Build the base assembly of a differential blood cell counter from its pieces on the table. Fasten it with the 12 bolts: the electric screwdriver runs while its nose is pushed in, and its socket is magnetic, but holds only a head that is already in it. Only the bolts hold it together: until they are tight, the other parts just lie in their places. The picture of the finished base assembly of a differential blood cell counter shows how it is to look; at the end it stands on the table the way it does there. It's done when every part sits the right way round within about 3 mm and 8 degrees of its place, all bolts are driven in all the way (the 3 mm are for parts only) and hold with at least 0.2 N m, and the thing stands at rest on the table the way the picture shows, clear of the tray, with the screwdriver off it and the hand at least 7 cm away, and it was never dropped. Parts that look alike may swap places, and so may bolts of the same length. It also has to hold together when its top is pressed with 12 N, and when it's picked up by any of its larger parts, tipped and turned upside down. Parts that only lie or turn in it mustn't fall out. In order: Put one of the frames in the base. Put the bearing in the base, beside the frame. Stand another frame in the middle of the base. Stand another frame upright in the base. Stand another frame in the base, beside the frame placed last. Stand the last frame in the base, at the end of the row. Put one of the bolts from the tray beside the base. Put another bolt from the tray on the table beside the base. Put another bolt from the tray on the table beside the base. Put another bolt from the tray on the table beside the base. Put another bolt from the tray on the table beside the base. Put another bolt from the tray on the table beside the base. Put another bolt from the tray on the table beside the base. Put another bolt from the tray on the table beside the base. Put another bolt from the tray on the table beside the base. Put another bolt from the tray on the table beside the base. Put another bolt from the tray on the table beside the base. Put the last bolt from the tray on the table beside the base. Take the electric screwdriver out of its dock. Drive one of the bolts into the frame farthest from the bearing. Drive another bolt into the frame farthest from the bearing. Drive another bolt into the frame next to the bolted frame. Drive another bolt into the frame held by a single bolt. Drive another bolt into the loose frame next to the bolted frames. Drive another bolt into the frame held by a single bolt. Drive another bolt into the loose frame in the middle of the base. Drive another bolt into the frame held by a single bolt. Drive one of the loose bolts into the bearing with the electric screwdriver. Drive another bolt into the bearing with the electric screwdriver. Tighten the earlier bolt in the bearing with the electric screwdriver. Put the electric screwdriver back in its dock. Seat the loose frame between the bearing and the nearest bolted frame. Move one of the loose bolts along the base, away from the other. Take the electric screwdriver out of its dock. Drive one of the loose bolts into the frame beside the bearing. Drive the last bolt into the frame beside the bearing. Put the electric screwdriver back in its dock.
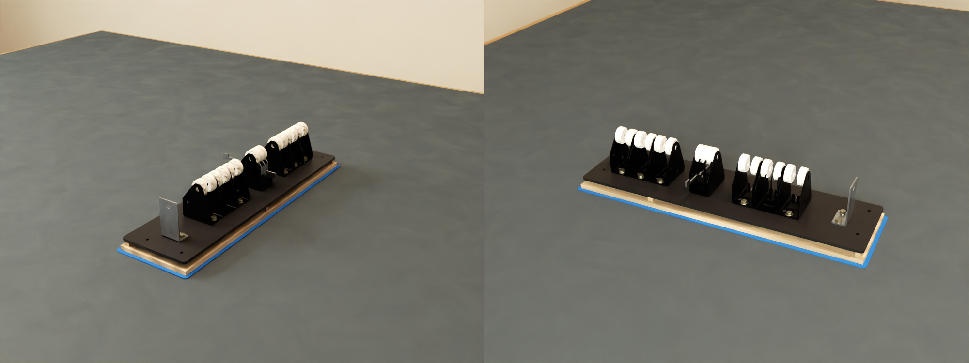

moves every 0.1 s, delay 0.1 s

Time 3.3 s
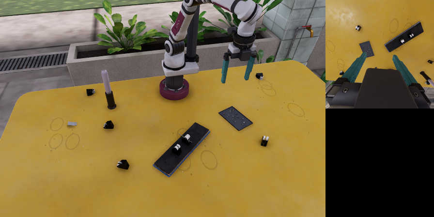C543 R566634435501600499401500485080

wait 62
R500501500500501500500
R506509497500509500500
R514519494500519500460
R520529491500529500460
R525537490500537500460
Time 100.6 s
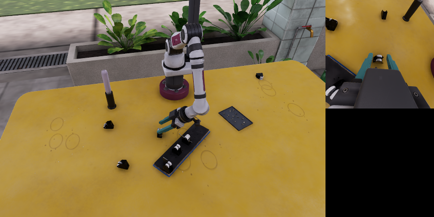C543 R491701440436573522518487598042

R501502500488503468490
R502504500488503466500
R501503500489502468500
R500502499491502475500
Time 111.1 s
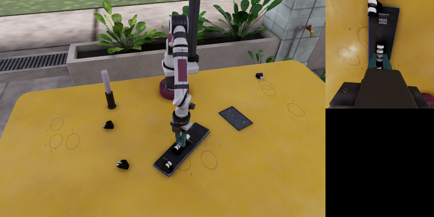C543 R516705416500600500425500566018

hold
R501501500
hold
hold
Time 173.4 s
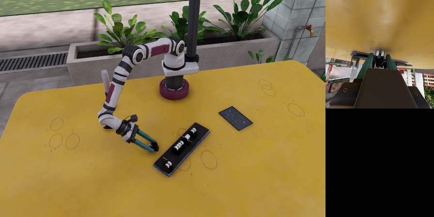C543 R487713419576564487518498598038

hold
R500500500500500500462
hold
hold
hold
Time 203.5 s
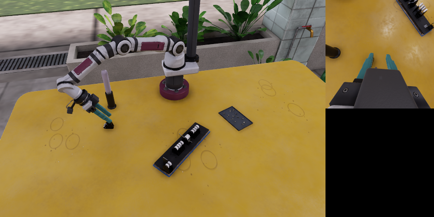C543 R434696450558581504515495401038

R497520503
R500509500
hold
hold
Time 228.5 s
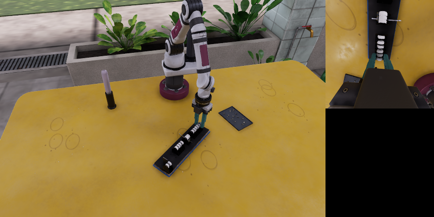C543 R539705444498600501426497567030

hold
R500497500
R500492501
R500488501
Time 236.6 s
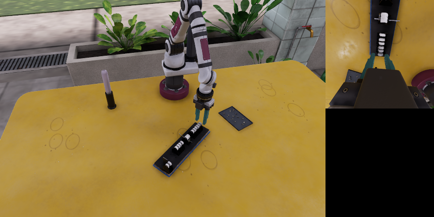C543 R543698444498600501423497564029

R543501500499489499500
R550507503499488499500
R553511506500488499500
R552515509500489499500
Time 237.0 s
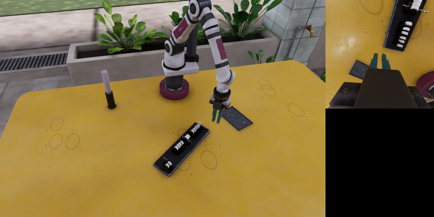C543 R561699445498600500415498552012

R549519512499489498500
R541520513499491498500
R529518511500493498500
R517513508
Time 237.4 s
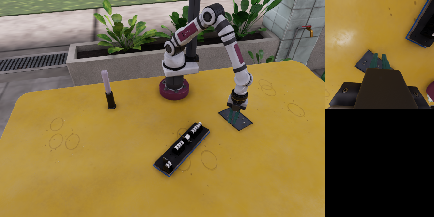C543 R580707450498600499408498539012

R507506503500498498500
hold
hold
hold
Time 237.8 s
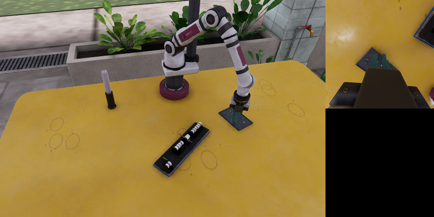C543 R583710451499600499407499536012

hold
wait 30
R500500502500501500500
R500500510500508500500
R499501520500516500500
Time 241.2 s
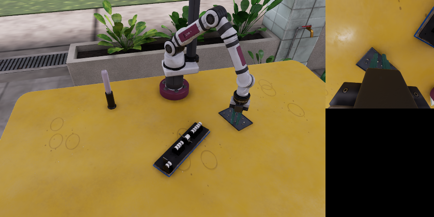C543 R583710452500600499408500538012

R497502531500524500500
R496503537501529500500
R495504533501527500500
R495504524501521500500
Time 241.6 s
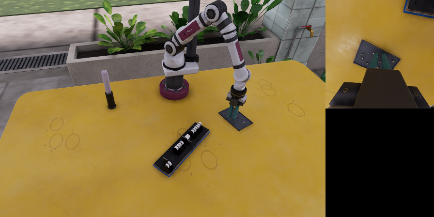C543 R581711464499600499424500565012

R496503513501511500500
hold
hold
hold
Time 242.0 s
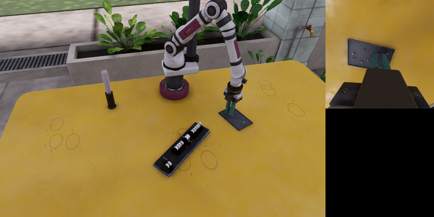C543 R580712470499600500439500579012

hold
hold
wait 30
R500503500
R501507500
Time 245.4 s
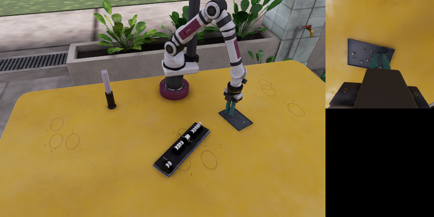C543 R580712470499600500438499579012

R501509500
R500507500
R500504500
R500503500
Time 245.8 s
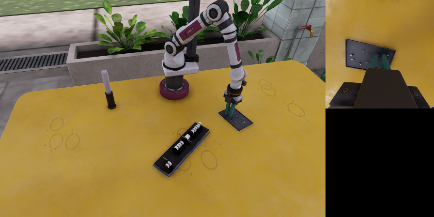C543 R580715470499600500438499579012

hold
R499500499
R499500499500500500497
hold
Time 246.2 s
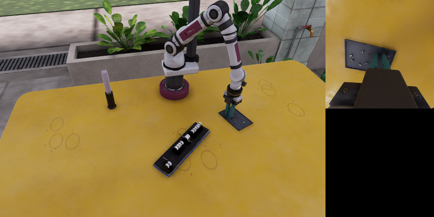C543 R580716470499600500438499579012

hold
R500500500500500500497
hold
hold
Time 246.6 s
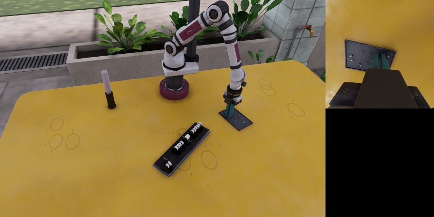C543 R580716470499600500438499579006

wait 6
R500499500
R500494500
R499490498500502500500
R496489486500508500500
R492491473500514500500
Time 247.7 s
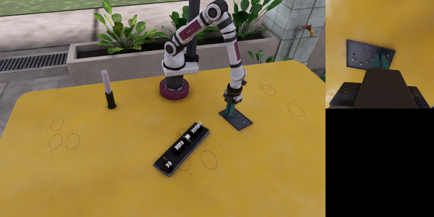C543 R579713469499600500441499580006

R488494461500520500500
R484496453499524501500
R479498451499525501500
R475499452499525500500
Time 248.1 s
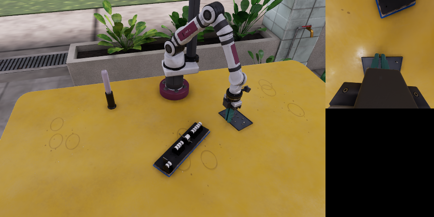C543 R575710454499600501464499593006

R471498453499525500500
R468498455499524501500
R466498458499523501500
R463498460499523501500
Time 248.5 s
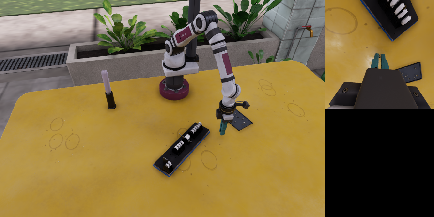C543 R561709432500600502504498600006

R461498461499523501500
R459499463499522501500
R457499465499522501500
R456500468499522501500
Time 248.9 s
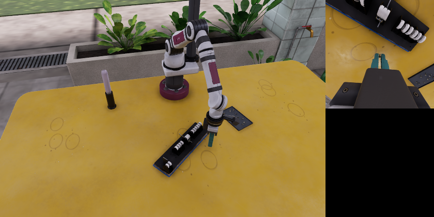C543 R544708415500600502538498593006

R454502472499521501500
R456505476499519501500
R469511484499513501500
R484515493499506501500
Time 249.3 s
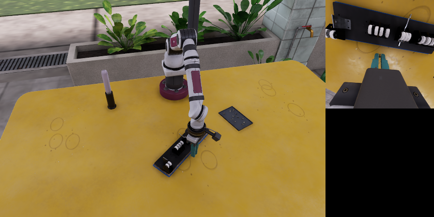C543 R527709405501600502561498579006

R494510498499502501500
R498503499
hold
hold
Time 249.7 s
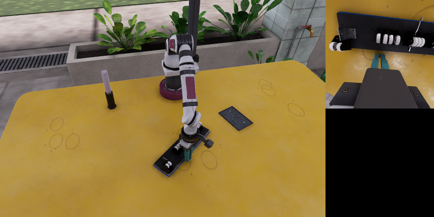C543 R523713403500600502565499576006

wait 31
R500501500
R499505501
R497508502
R497507502
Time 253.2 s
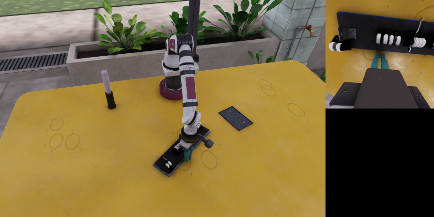C543 R523714403500600502565499576006

R498504502
R499502501
hold
R500501499
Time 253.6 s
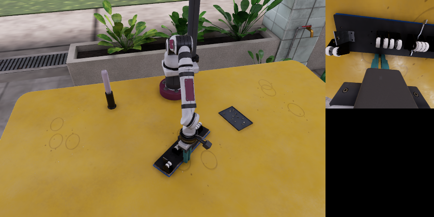C543 R521716404500600502565499576006

hold
R499500500
R499500500500500500505
hold
hold
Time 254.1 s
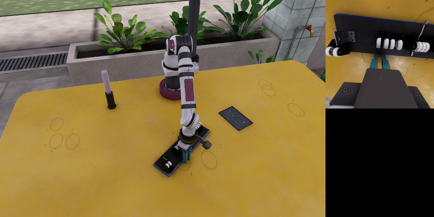C543 R521716404500600502565499576011

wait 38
R500496500
R501490500
R510488503500498500500
R521489507500496500500
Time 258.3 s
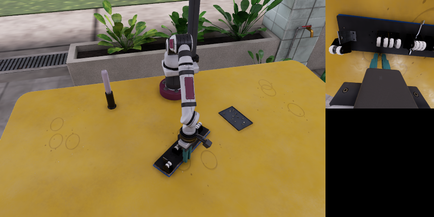C543 R523713404500600501564499577011

R533492513500494500500
R543495518500492500500
R547497521500491500500
R548498523501491499500
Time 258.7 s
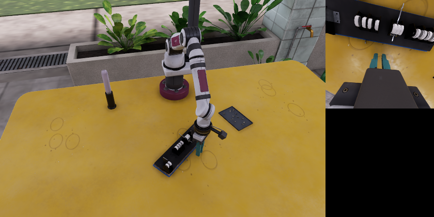C543 R537711410499600501557500582011

R545498525501491499500
R542499528501491499500
R541498531501491499500
R541497533501491499500
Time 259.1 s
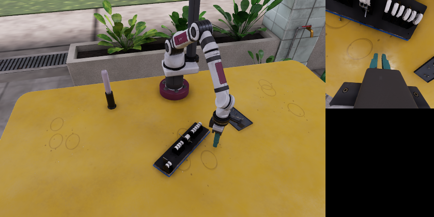C543 R557710422499600501545500589011

R540497535501490499500
R538498536501490500500
R536499538501490500500
R535500540501490499500
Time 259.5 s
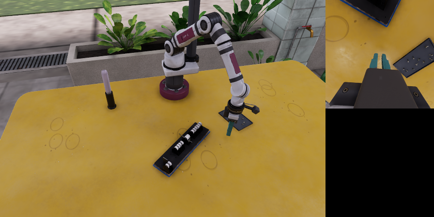C543 R574709437498600501532500595011

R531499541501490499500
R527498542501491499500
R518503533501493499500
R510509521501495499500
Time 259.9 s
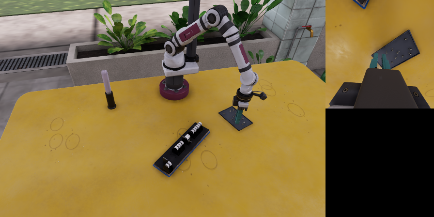C543 R586708455498600500518500598011

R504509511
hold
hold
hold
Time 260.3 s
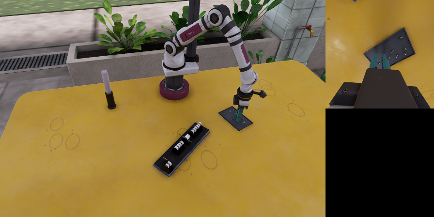C543 R588711459499600501515499599011

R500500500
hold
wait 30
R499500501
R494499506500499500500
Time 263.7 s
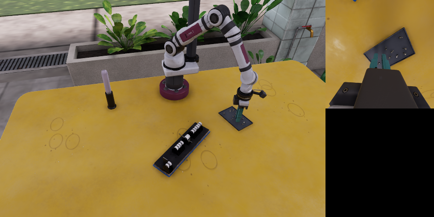C543 R588711459499600501515499599011

R490499510500497500500
R490500510500497500500
R491500508500498500500
R495500504
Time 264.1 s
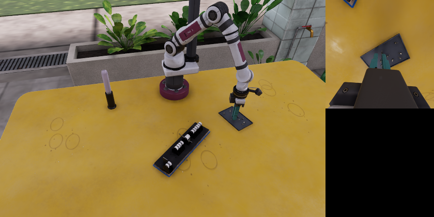C543 R583711463499600501511499599011

R498500501
hold
hold
hold
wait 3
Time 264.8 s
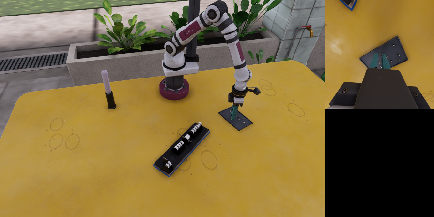C543 R583711463499600501511499599011

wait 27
R500502500
R499507501500498500500
R499511501500497500500
R499510500500497500500
R499507500
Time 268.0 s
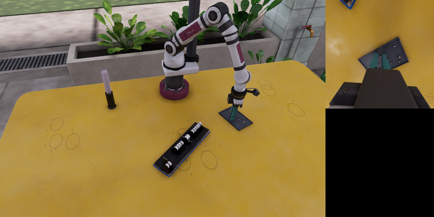C543 R582714463499600501509499600011

R499504501500499500500
hold
R500500500500499500500
R500501500500499500497
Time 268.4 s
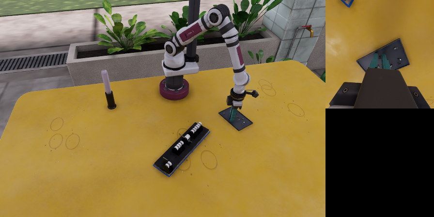C543 R582716463499600501507499600011

hold
hold
R500501500500500500497
hold
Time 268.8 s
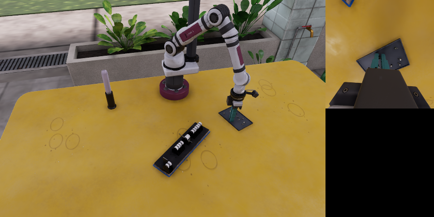C543 R582716463499600501506499600007

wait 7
R500500501
R500495501
R498489498500501500500
R494488488500504500500
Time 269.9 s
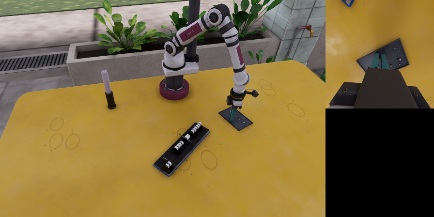C543 R582715464499600501506499600006

R489490477500507500500
R482495465500509500500
R477499456500512501500
R473500455500513501500
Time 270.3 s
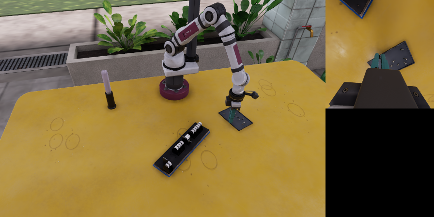C543 R577711454500600501515499599006

R470499457499513500500
R466498459499513500500
R463499461499512501500
R460499463499512501500
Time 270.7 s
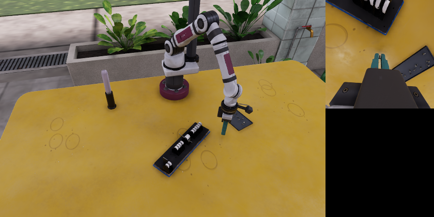C543 R562710433500600502537498593006

R458498464499512501500
R458497467499512501500
R457497471499512501500
R454499474499511501500
